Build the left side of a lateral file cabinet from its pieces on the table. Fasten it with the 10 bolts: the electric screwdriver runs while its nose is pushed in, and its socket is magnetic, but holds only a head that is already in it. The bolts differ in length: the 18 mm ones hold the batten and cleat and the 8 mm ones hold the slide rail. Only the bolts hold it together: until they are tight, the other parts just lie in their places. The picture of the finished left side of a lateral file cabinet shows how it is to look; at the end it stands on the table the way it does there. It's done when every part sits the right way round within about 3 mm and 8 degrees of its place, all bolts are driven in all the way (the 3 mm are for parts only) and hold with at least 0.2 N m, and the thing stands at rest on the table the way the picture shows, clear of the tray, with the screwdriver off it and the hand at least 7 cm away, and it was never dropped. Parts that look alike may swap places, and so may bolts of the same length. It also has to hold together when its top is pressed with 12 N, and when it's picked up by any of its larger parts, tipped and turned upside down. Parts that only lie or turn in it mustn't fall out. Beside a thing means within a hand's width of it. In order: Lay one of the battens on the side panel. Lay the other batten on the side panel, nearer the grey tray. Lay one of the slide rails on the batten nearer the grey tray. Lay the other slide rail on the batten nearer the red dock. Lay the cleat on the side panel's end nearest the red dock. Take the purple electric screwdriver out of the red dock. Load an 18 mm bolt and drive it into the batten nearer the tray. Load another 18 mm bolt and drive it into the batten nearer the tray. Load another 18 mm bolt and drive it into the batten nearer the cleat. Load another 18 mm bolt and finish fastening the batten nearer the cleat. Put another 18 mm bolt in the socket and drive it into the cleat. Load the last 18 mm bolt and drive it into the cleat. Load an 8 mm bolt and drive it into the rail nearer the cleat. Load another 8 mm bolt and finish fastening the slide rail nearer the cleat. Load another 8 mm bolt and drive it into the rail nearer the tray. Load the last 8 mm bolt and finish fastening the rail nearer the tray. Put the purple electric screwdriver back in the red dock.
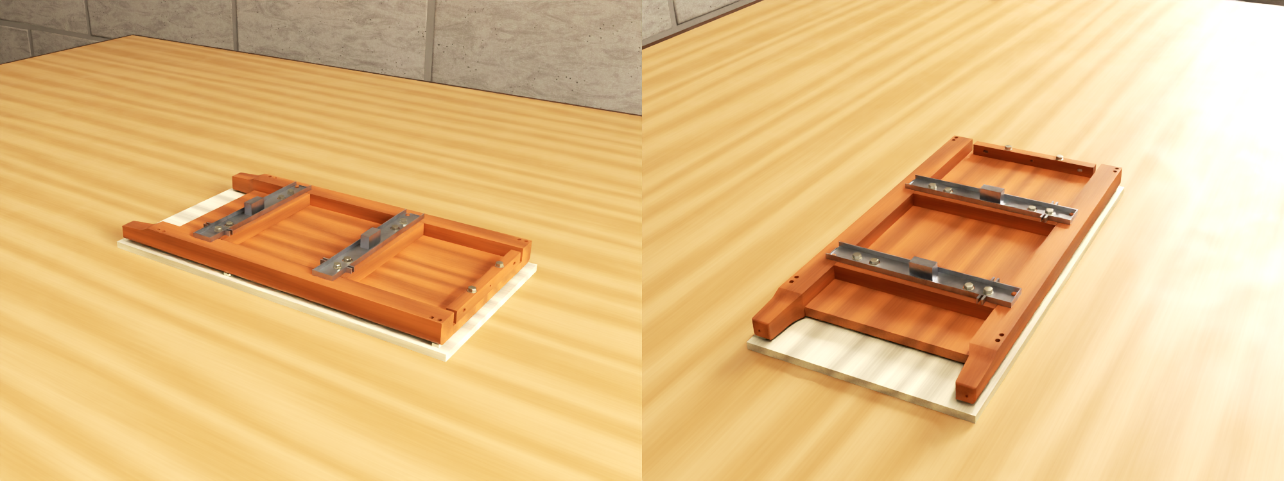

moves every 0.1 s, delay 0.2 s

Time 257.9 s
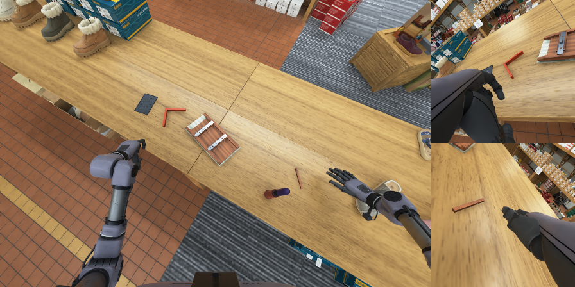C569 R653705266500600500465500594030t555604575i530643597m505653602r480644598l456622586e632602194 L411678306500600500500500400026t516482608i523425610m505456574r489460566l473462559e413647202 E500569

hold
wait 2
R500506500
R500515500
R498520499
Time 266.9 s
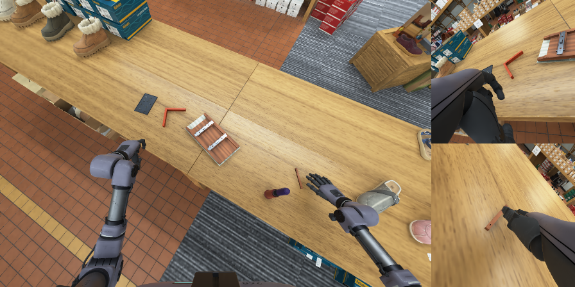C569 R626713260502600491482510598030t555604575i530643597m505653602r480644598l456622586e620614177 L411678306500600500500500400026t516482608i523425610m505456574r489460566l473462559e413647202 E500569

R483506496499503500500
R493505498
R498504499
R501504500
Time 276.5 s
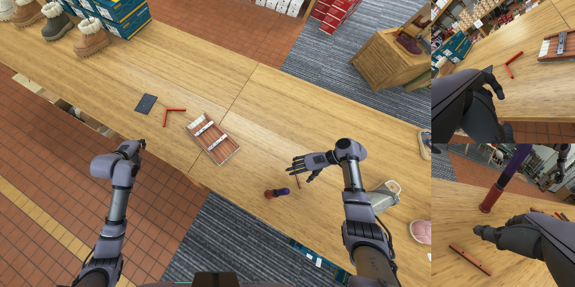C569 R611698292500600500401500485066t569541615i527617619m505626621r487566613l467572602e606632226 L411678306500600500500500400026t516482608i523425610m505456574r489460566l473462559e413647202 E500569

Rt488485497
Rt493494498r500500495l500500494
Rl500500498
hold
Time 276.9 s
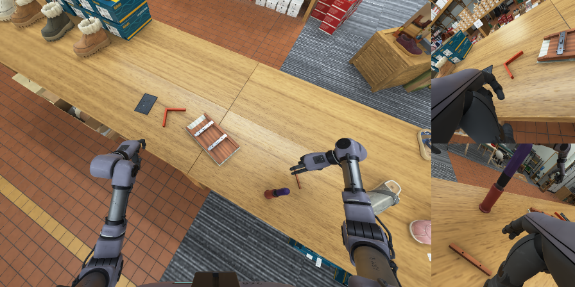C569 R611698292500600500401500485096t520489624i526607624m505607625r489540570l473538561e606632226 L411678306500600500500500400026t516482608i523425610m505456574r489460566l473462559e413647202 E500569

Rr500500499
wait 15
Rt500501500i500499500m500498500
R500503498t500505501i500496501m500495500
R500507496t500508501i499493501m500492500
R500509495t500511501i499491500m500490500
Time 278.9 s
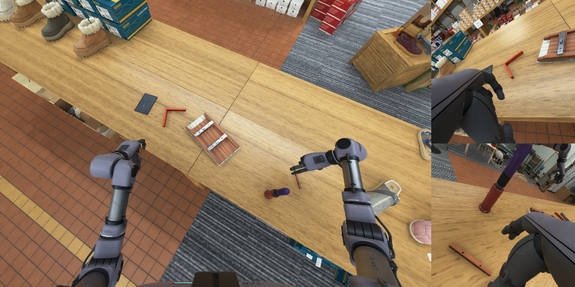C569 R611698292500600500401500485096t515487623i526605625m505605625r489540567l473537560e606632226 L411678306500600500500500400026t516482608i523425610m505456574r489460566l473462559e413647202 E500569

R500510495t500511501i499489500m500489500
R501510496t500509501i499490500m500489500
R500510495i499490500m500489500
R499509496t500502498i499490500m500489500
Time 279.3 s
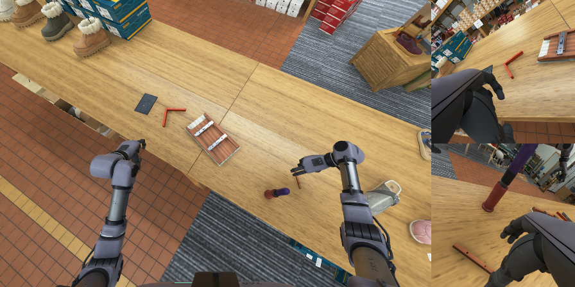C569 R611702289500600500401500485077t515501626i525593625m505593625r489540567l473537560e606632225 L411678306500600500500500400026t516482608i523425610m505456574r489460566l473462559e413647202 E500569

R499510496t500505499i499489500m500489500
R500510496t500508499i499489500m500489500
R501509496t499510500i499489500m500489500
R501509496t499511500i499489500m500489500
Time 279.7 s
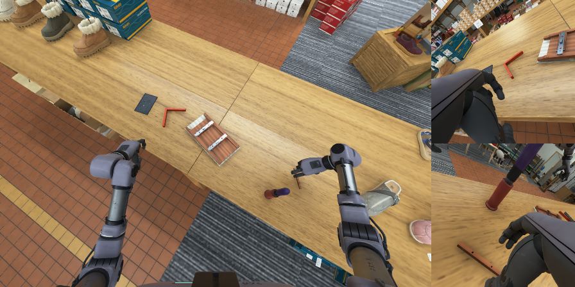C569 R611706288500600500401500485058t516506624i523580625m505579625r489540567l473537560e604634225 L411678306500600500500500400026t516482608i523425610m505456574r489460566l473462559e413647202 E500569

R500509496t500512500i499490500m500494500
R500510497t500511500i500495500m500495500
R501511497t500511500i500497500m500497500
R500510498t500501500i500498500m500498500r500500499
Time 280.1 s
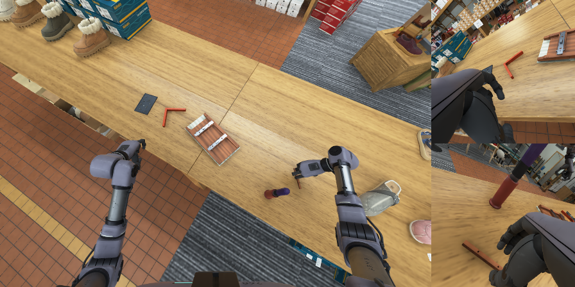C569 R611711286500600500401500485032t515520624i522566625m505568625r489540567l473537560e603634225 L411678306500600500500500400026t516482608i523425610m505456574r489460566l473462559e413647202 E500569

R500510498t501504499i500495499m500495499r500500498l500500499
R500509499t501509497i499493498m500493498r500500497l500500497
R500508499t501513497i499494498m500493498r500500497
R500506499r500500497l500500497
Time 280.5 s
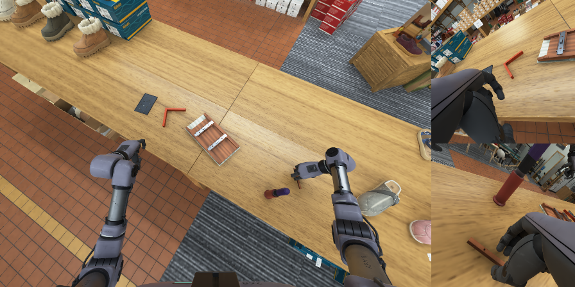C569 R611715285500600500401500485022t515526624i522562625m505563625r489540565l473537559e601635227 L411678306500600500500500400026t516482608i523425610m505456574r489460566l473462559e413647202 E500569

R500504499r500500497l500500498
R500502500t499493503i501506502m500506502r500500503l500500503
Rt499491503i501508502
Rt499492503
